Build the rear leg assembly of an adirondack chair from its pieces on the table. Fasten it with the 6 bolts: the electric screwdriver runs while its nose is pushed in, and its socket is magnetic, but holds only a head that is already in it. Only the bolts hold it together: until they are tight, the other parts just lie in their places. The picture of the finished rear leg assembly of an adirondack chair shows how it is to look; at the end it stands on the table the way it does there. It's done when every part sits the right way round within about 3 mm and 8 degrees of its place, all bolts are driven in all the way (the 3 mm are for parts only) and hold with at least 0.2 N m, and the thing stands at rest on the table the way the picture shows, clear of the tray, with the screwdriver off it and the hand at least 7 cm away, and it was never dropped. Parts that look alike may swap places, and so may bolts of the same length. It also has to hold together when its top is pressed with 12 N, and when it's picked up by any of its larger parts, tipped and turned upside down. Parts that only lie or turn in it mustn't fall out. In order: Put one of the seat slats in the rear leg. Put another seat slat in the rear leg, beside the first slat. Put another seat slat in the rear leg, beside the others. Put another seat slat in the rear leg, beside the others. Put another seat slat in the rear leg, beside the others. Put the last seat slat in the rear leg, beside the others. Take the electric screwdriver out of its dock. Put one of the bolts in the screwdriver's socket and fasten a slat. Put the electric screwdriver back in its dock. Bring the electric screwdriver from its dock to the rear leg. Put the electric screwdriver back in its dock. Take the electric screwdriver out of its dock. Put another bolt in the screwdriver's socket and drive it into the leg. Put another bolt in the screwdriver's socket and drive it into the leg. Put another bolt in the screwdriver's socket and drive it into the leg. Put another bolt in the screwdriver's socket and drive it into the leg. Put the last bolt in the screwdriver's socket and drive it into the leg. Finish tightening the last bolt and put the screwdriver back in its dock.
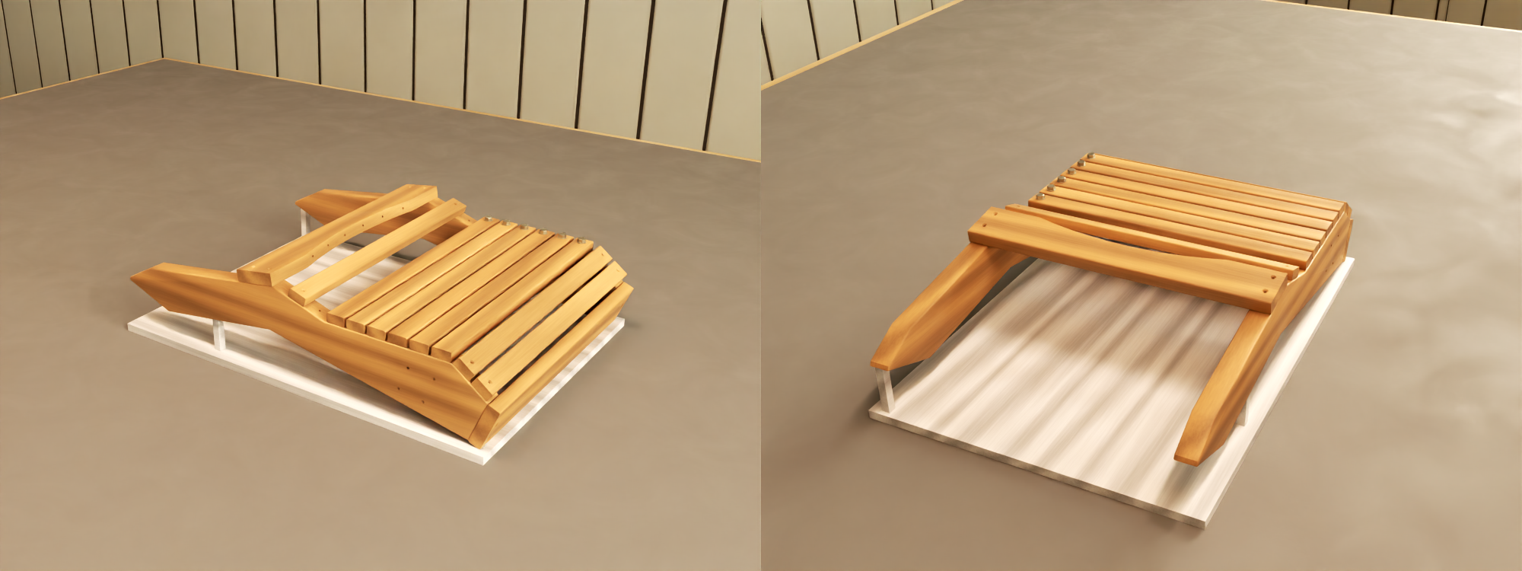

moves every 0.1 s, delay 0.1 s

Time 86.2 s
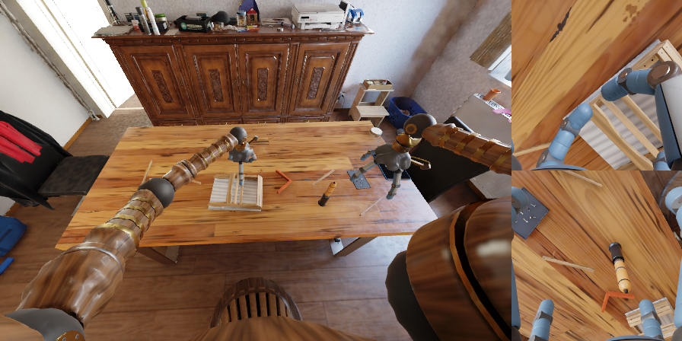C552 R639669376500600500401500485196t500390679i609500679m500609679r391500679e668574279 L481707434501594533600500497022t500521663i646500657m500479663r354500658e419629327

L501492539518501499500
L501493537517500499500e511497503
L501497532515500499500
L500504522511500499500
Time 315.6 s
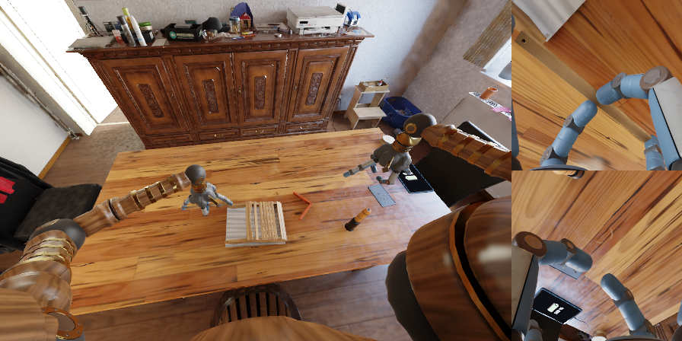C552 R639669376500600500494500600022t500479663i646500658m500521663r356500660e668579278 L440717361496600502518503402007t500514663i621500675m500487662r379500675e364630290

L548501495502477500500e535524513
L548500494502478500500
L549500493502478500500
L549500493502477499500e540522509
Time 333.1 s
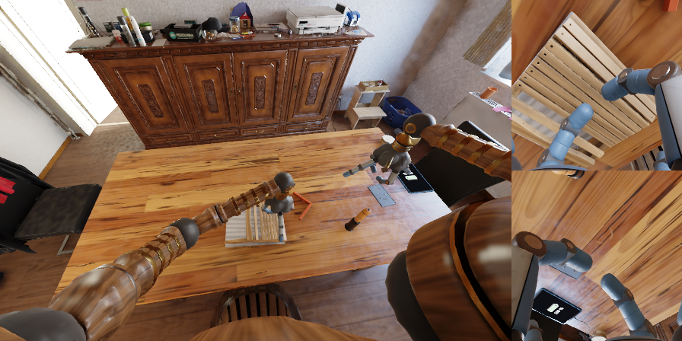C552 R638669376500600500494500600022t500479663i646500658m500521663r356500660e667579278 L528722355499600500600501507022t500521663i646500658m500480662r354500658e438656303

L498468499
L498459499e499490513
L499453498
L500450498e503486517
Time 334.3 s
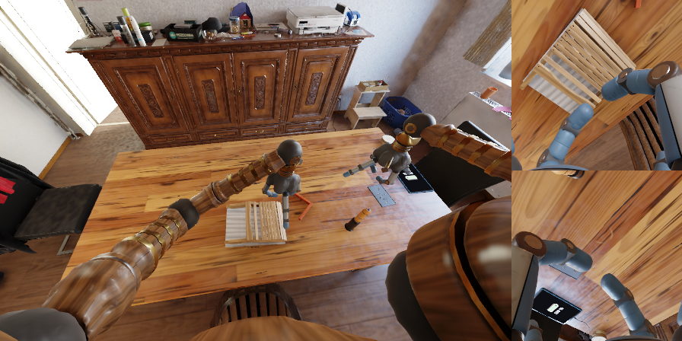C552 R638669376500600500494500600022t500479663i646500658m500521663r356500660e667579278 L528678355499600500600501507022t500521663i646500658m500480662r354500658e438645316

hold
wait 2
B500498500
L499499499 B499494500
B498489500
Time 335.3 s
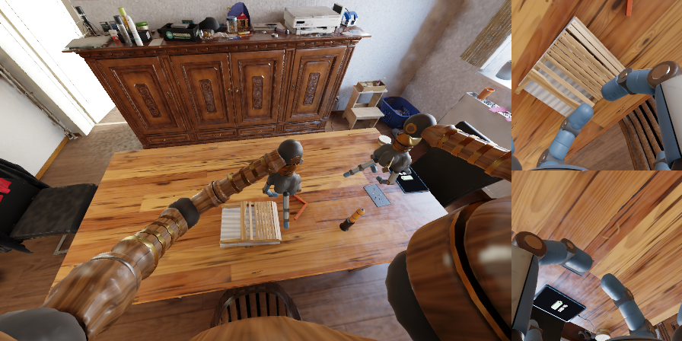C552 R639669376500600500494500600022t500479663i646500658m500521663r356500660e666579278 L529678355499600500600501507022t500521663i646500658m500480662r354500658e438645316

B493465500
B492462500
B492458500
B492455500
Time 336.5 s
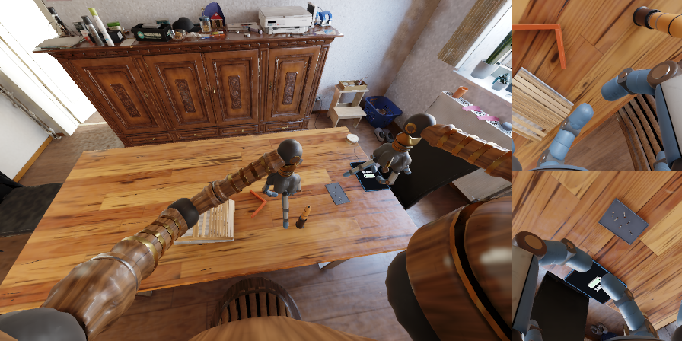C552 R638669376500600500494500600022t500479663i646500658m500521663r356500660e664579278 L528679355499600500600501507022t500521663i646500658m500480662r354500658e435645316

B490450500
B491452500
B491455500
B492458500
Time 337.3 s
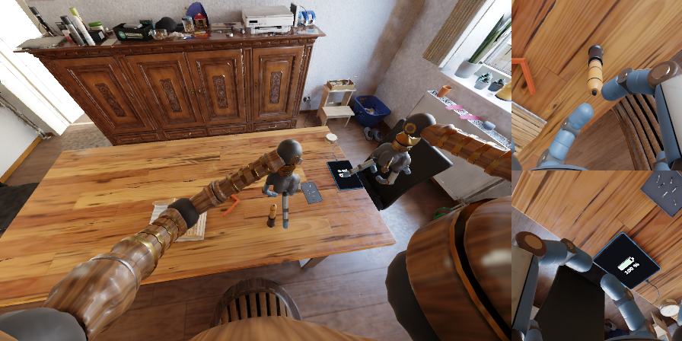C552 R638669376500600500494500600022t500479663i646500658m500521663r356500660e665579278 L527678355499600500600501507022t500521663i646500658m500480662r354500658e436645316

B496478500
B497483500
B498488500
B498493500
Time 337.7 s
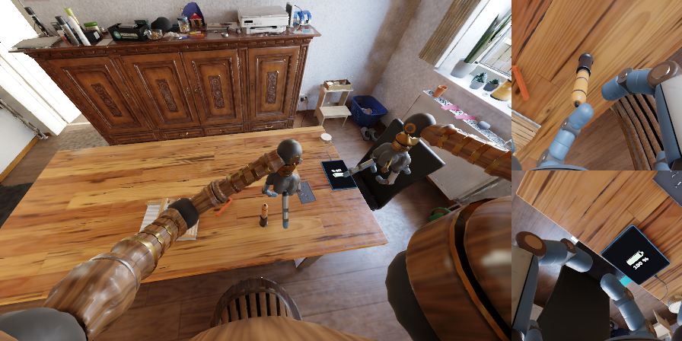C552 R638669376500600500494500600022t500479663i646500658m500521663r356500660e666579278 L527678355499600500600501507022t500521663i646500658m500480662r354500658e437645316

hold
hold
hold
hold
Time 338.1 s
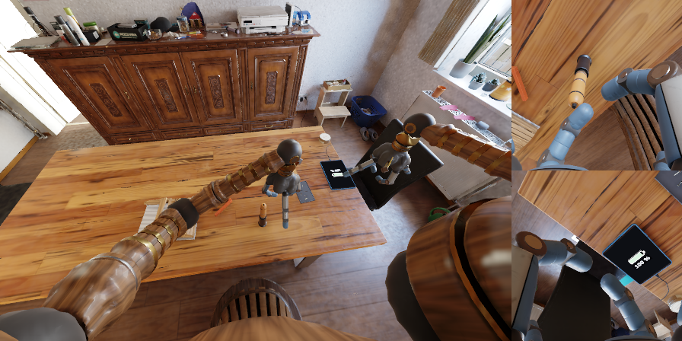C552 R638669376500600500493500600022t500479663i646500658m500521663r356500660e667579278 L528678355499600500600501507022t500521663i646500658m500480662r354500658e438645316

hold
hold
hold
hold
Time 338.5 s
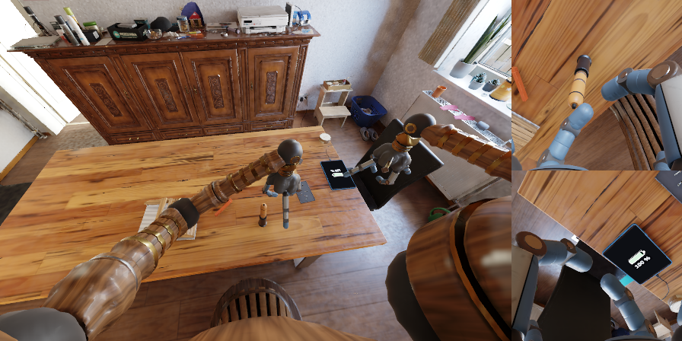C552 R638669376500600500494500600022t500479663i646500658m500521663r356500660e667579278 L528678355499600500600501507022t500521663i646500658m500480662r354500658e438645316

hold
hold
hold
Lm500499501
Lt500509507i496500503m500491507r504500503
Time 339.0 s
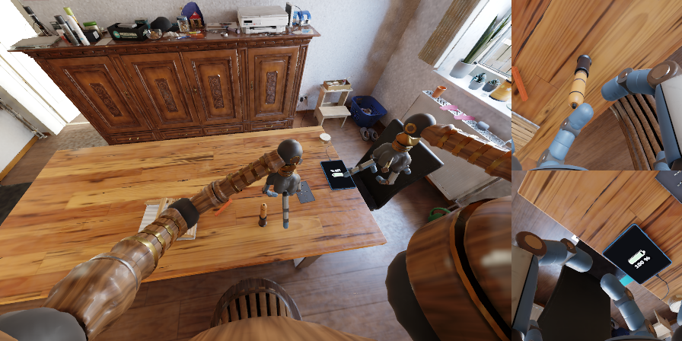C552 R638669376500600500494500600022t500479663i646500658m500521663r356500660e667579278 L528678355499600500600501507022t500521663i646500658m500480662r354500658e438645316

Lt500531516i485500511m500467517r515500511
Lt500560519i474500517m500441519r526500517
Lt500571510i470500517m500426509r530500517
Lt500553499i478500511m500447500r522500511
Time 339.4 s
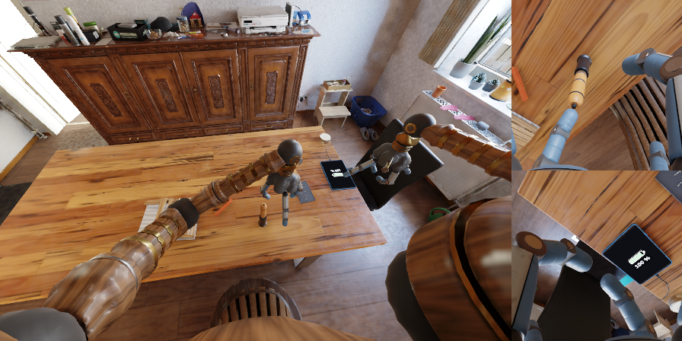C552 R638669376500600500494500600022t500479663i646500658m500521663r356500660e667579278 L528678355499600500600501507113t500568683i627500671m500435683r374500671e438645316

Lt500529495m500468495
hold
hold
hold
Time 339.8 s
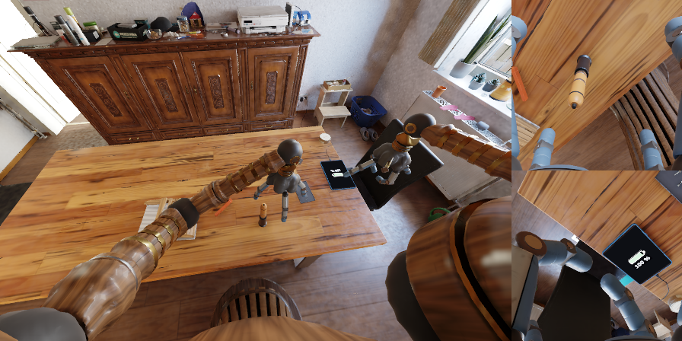C552 R638669376500600500494500600022t500479663i646500658m500521663r356500660e667579278 L528678355499600500600501507195t500609679i610500679m500391680r390500679e438645316

L499499499500502500500t500486499i494500500m500504499r505500500
L498499498500507500500t500487500i489500500m500510500r511500500
L496500498500514500500t500490500i488500500m500511500r511500500
L494501497500521500500t500495500i489500500m500511500r511500500e490492507
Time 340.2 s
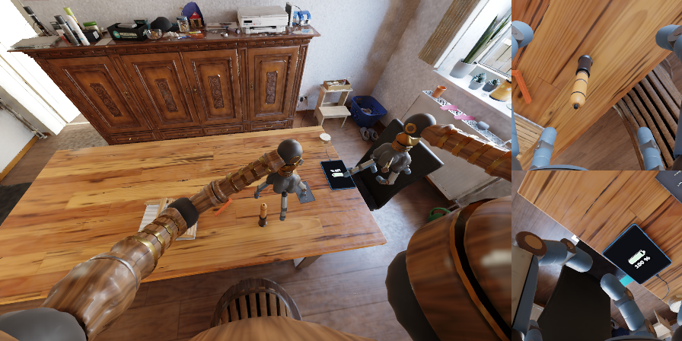C552 R638669376500600500494500600022t500479663i646500658m500521663r356500660e667579278 L527678355499600500600501499179t500597679i601500679m500398679r398500679e438644316

L493500497500529499500t500495500i489500500m500510500r511500500e480478519
L491500497500536499500i489500500m500510500r511500500e472465528
L489501497499540500500t500495500i489500500m500510500r511500500e476469523
L489501496499541500500t500494500i489500500m500510500r511500500
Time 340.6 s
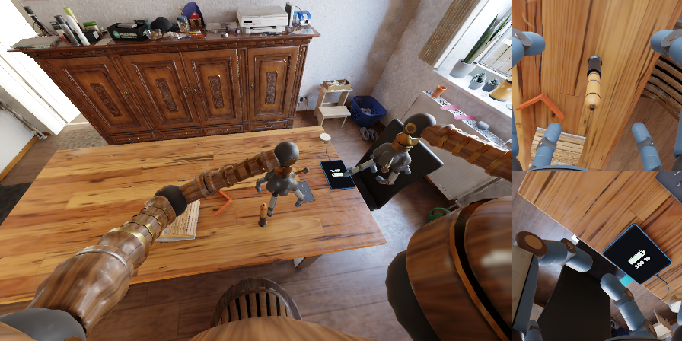C552 R638669376500600500494500600022t500479663i646500658m500521663r356500660e667579278 L524679354499600501588501452161t500592679i588500679m500411679r412500679e429636323

L490501496499542500500t500492500i488500500m500510500r511500500e485483509
L490501496499542500500t500492500i488500500m500511500r511500500
L490501496499541500500t500492500i488500500m500511500r511500500e486483509
L490502496499541499500t500492500i488500500m500511500r511500500
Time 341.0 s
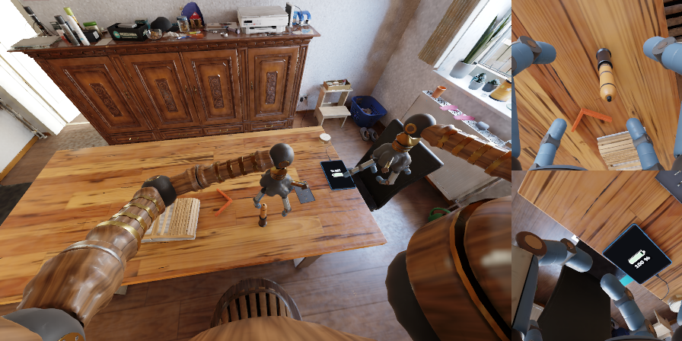C552 R638669376500600500494500600022t500479663i646500658m500521663r356500660e667579278 L520681352499600500541501409138t500582679i573500679m500424679r425500679e421628328

L490501496499542499500t500491500i488500500m500511500r512500500e487483508
L490501496500542500500t500491500i488500500m500512500r512500500
L490501496500541500500t500491500i488500500m500512500r512500500
L490502495499541500500t500489500i488500500m500513500r513500500e490482507
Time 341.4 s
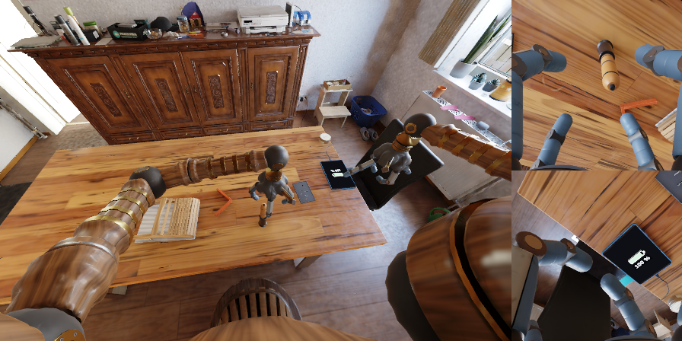C552 R638669376500600500494500600022t500479663i646500658m500521663r356500660e667579278 L516681351500600501470500405110t500569679i557500679m500440679r441500679e414619331

L490502496499542500500t500488500i488500500m500513500r513500500
L490502496500542500500t500487500i494500500m500512500r506500500
L491502496500538500500t500487499i495500499m500507499r506500499e493484505
L493501496499533500500t500487499m500504499
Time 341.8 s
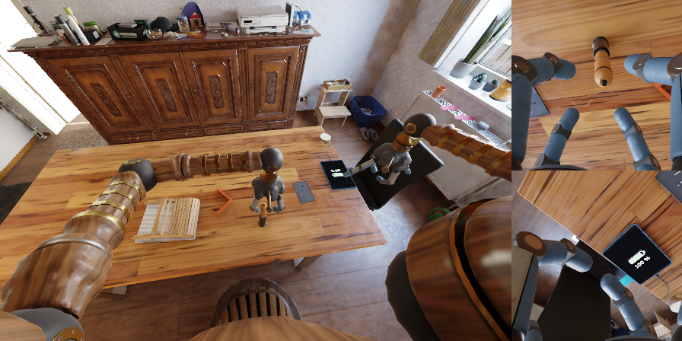C552 R638669376500600500494500600022t500479663i646500658m500521663r356500660e667579278 L512683349500600500419500441080t500553679i547500679m500454679r452500679e409612334

L494500497500526500500t500497499i493500499m500506498r508500498
L495500498500518500500t500497498i490500497m500510497r511500497
L496500498500510500500t500495498i488500496m500512496r512500496
L498499498500504500500i491500497
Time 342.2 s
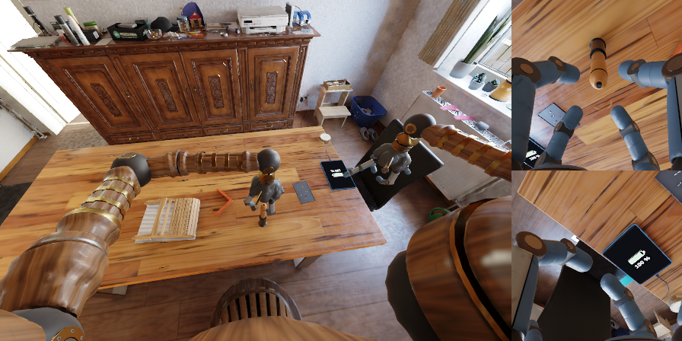C552 R638669376500600500494500600022t500479663i646500658m500521663r356500660e667579278 L510683349500600500406500466067t500547677i539500677m500461677r461500677e407609334

Lr504500499
Lt500501502i511500504m500489504r489500504
hold
hold
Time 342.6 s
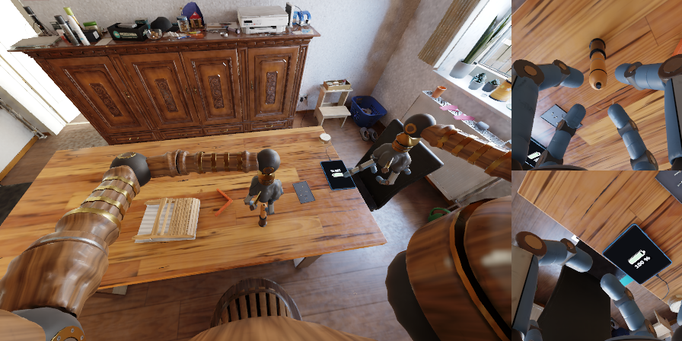C552 R638669376500600500494500600022t500479663i646500658m500521663r356500660e667579278 L510683349500600500405500468063t500544678i538500677m500462677r461500677e407608335

hold
hold
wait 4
L499501500
L499505501
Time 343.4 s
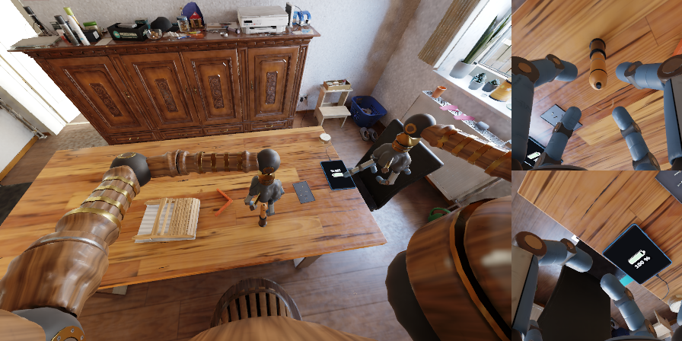C552 R638669376500600500494500600022t500479663i646500658m500521663r356500660e667579278 L510683349500600500405500468070t500545679i545500679m500455679r456500679e407609335

L499510502
L499516503e503505499
L499522503
L499526502
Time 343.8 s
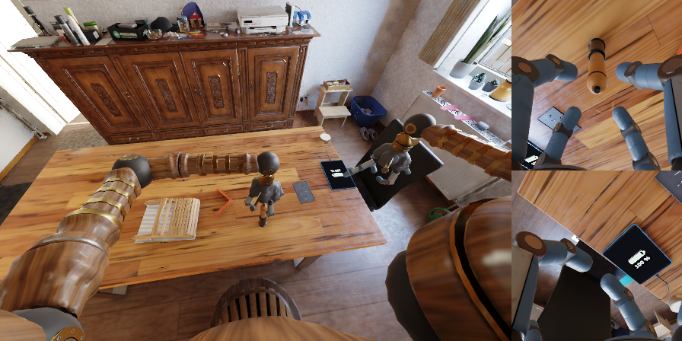C552 R638669376500600500494500600022t500479663i646500658m500521663r356500660e667579278 L510689351500600500405500468070t500545679i545500679m500455679r455500679e408610334

L500528501
L500529499e505512496
L499529498
L499529498
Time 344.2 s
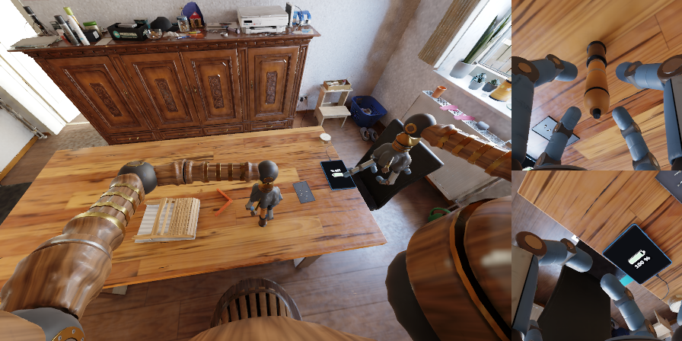C552 R638669376500600500494500600022t500479663i646500658m500521663r356500660e667579278 L510702351500600500405499468070t500545679i545500679m500455679r455500679e409615332

L499529498
L499527499e505511495
L499523499
L499516499
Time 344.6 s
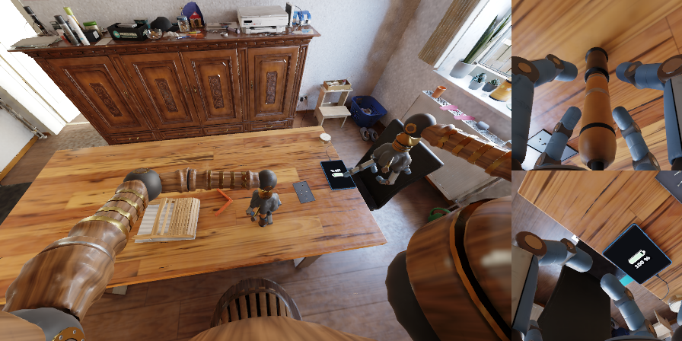C552 R638669376500600500494500600022t500479663i646500658m500521663r356500660e667579278 L510715351500600500405499468070t500545679i545500679m500455679r455500679e411621329

L499509498
L499503498
L499500499
hold
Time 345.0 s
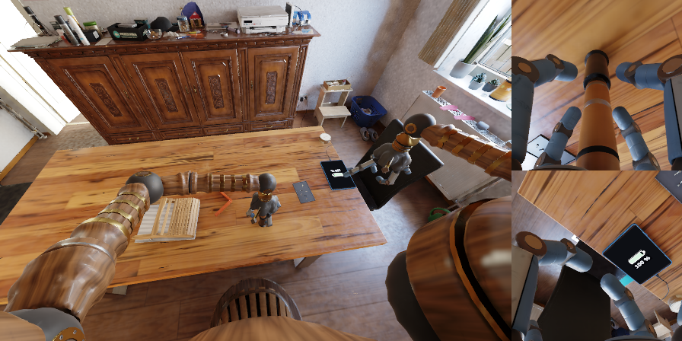C552 R638669376500600500494500600022t500479663i646500658m500521663r356500660e667579278 L510719351500600500405500468070t500545679i545500679m500455679r455500679e412624328

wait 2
L499500499
L499501499
L499502498
L499502498
L498503499
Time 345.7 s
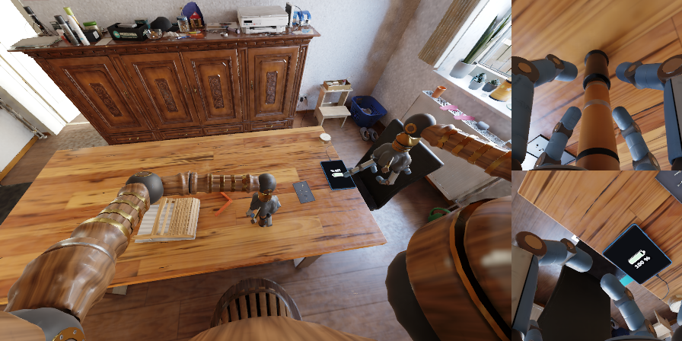C552 R638669376500600500494500600022t500479663i646500658m500521663r356500660e667579278 L510719351500600500405500468070t500545679i545500679m500455679r455500679e412624328

L498504499
L499499499
hold
hold
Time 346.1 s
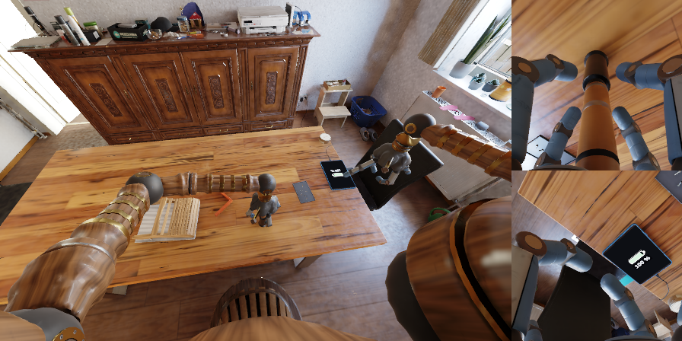C552 R638669377500600500494500600022t500479663i646500658m500521663r356500660e667579278 L510719351500600500405500468070t500545679i545500679m500455679r455500679e411624328

hold
hold
hold
Lt500499500i498500500m500502500r502500500
Lt500495500i495500500m500505500r505500500
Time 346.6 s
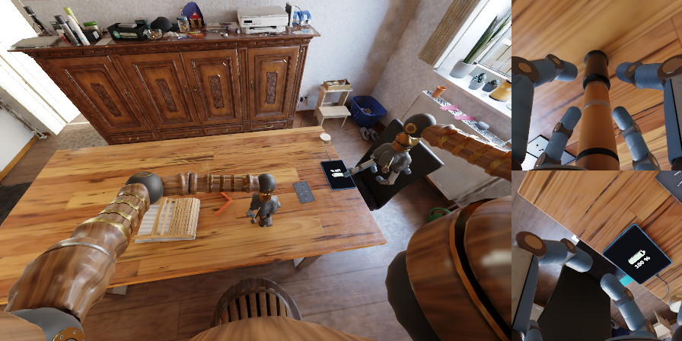C552 R638669376500600500494500600022t500479663i646500658m500521663r356500660e667579278 L510719351500600500405500468070t500545679i545500679m500455679r455500679e411624328

Lm500505500
Lt500495500i495500500m500505500r505500500
Lt500495500i495500500m500505500r505500500
Lt500495500i495500500m500505500r505500500
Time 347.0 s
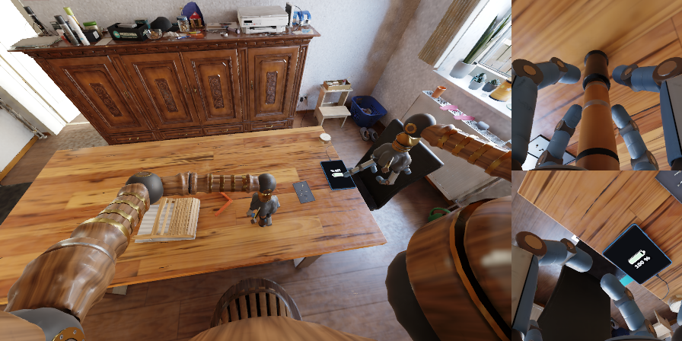C552 R638669376500600500494500600022t500479663i646500658m500521663r356500660e667579278 L510719351500600500405500468058t500539679i539500679m500461679r461500679e411624328

Lt500495500i495500500m500505500r505500500
Lt500495500i495500500m500505500r505500500
Lt500495500i495500500m500505500r505500500
Lt500495500i495500500m500506500r505500500
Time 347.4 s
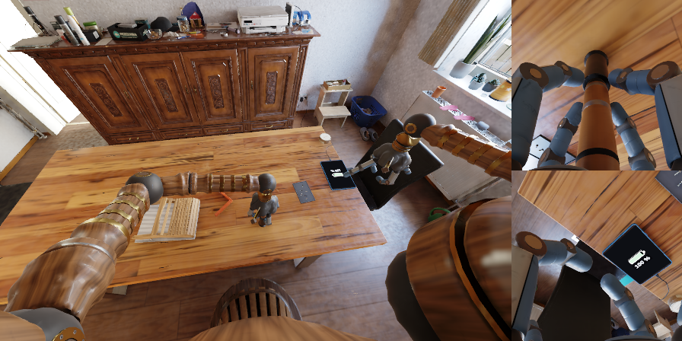C552 R638669376500600500494500600022t500479663i646500658m500521663r356500660e667579278 L510719351500600500405500468046t500532679i533500679m500467679r467500679e411624328

Lt500495500i495500500m500506500r505500500
Lt500495500i495500500m500506500r505500500
Lt500495500i494500500m500506500r505500500
Lt500495500i494500500m500506500r506500500
